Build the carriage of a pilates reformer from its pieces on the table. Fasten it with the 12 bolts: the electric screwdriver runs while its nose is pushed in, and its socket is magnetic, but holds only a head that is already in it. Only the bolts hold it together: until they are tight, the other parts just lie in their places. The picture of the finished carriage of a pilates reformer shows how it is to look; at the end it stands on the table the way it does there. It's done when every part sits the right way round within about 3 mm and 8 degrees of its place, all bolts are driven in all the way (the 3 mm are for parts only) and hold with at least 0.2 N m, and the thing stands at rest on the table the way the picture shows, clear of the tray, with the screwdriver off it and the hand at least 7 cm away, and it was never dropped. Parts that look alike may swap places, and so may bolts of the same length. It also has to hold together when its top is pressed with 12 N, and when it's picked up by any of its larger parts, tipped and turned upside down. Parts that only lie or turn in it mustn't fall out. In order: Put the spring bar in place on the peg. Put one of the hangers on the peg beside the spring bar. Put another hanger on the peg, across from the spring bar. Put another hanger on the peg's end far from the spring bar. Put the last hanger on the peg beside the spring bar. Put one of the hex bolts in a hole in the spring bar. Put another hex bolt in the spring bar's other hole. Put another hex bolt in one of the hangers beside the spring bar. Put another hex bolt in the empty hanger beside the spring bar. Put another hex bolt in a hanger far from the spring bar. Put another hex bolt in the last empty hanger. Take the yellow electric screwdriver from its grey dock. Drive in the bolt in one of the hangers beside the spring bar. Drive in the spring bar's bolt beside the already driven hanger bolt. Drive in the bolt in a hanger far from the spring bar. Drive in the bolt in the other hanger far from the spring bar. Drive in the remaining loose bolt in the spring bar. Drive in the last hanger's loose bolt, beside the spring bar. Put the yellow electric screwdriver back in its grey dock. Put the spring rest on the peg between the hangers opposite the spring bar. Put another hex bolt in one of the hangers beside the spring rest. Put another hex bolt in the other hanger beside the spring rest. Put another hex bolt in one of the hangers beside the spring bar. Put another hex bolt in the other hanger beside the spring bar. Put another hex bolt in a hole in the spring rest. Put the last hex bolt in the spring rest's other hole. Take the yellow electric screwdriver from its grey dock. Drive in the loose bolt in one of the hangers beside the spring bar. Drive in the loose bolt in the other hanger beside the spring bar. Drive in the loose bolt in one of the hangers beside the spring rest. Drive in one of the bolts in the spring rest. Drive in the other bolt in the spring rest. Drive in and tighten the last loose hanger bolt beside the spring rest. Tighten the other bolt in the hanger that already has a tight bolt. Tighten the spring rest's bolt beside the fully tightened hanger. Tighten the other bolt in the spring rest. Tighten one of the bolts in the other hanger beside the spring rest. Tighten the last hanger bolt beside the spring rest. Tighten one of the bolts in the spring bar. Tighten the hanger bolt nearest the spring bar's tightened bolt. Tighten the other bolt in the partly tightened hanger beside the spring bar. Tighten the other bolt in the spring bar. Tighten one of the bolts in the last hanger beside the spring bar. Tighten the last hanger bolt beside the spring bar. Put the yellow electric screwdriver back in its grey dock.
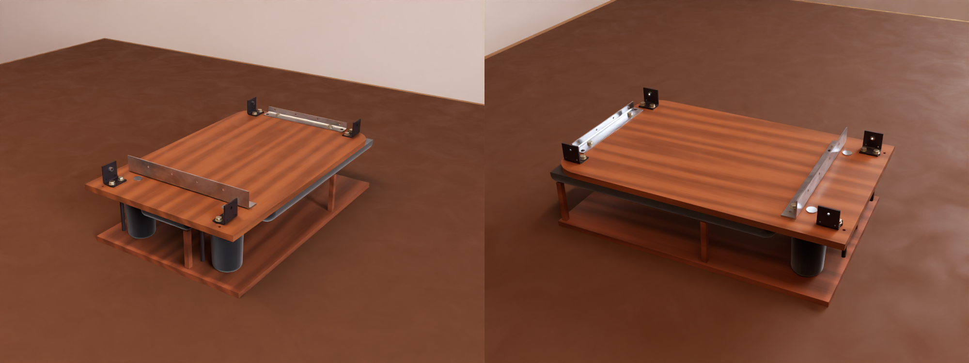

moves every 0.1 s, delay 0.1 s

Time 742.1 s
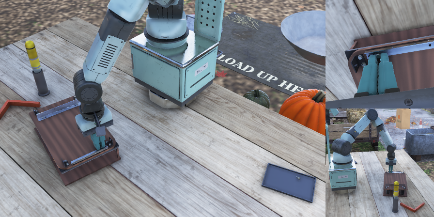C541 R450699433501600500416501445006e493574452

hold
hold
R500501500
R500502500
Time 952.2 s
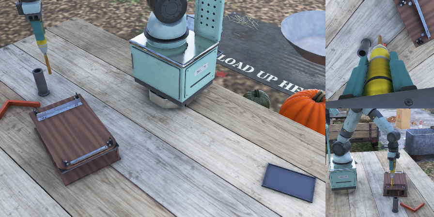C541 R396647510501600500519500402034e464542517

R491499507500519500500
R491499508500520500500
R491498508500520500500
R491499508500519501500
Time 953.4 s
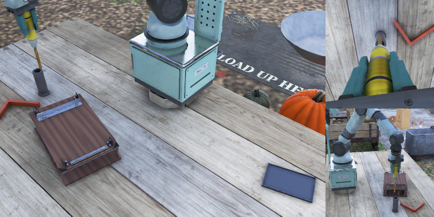C541 R385647520501600500440500420034e456547515

R490499508500520500500
R490499507500519500500
R491499508500519500500
R492502507500516500500
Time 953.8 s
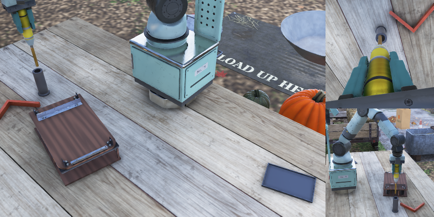C541 R381647523501600499420500440034e453549514

R493505506500513500500
R496506504500507500500
R498505502500503500500
R500502500
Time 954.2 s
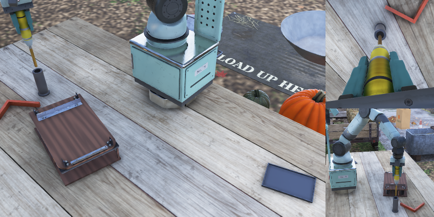C541 R378649525501600499412500453034e450552513

hold
hold
R500499500
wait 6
R500501500
R500503500
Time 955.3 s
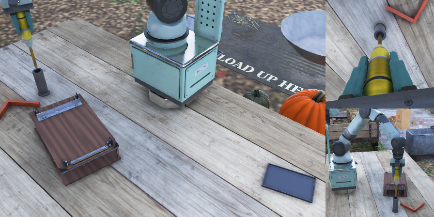C541 R378650525501600499412500453034e449552513

R500507500
R500511500
R500517500
R500524500
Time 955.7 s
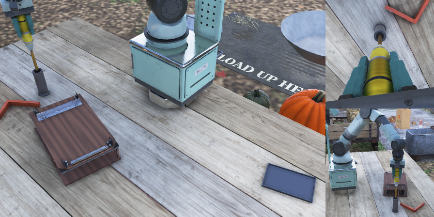C541 R378654525501600499412500453034e448553513

R500530500
R500534499
R500535500500501500500
R500532500
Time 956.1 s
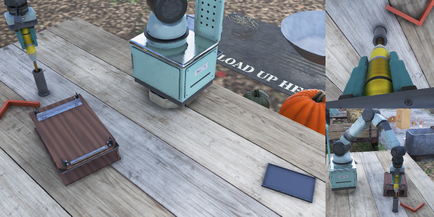C541 R378667525501600499412501453034e443558512

R501526500
R501520500
R500514500
R500509500
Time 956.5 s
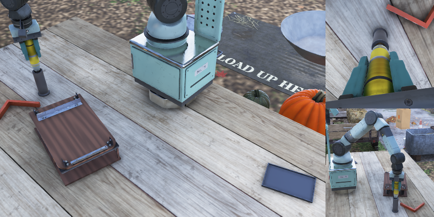C541 R379677525501600499411500454034e438563511

R500505500
R500503500
hold
hold
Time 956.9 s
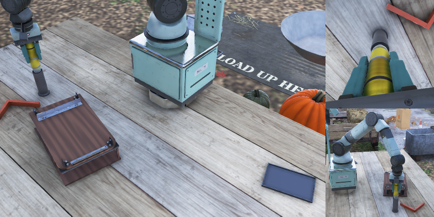C541 R378680525501600499411500454034e436564512

hold
hold
hold
R500500500500500500529
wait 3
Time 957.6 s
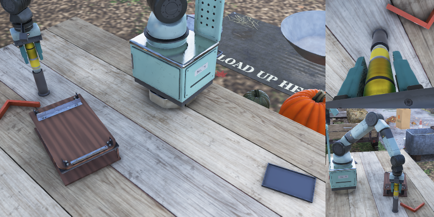C541 R378680525501600499411500454050e436565511

hold
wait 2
R502499497
R504498492
R508495485
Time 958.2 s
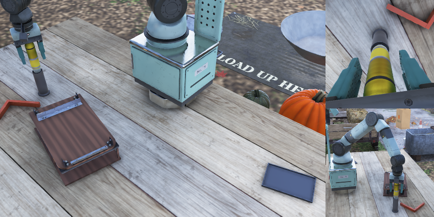C541 R379680524501600499411500454063e436564511

R511493479
R514490473
R515488470
R516484470
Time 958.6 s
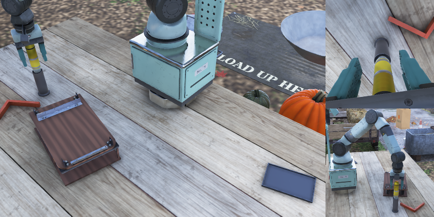C541 R383677516501600499411500454063e441561507

R515483472
R511486478
R507491485
R504496494
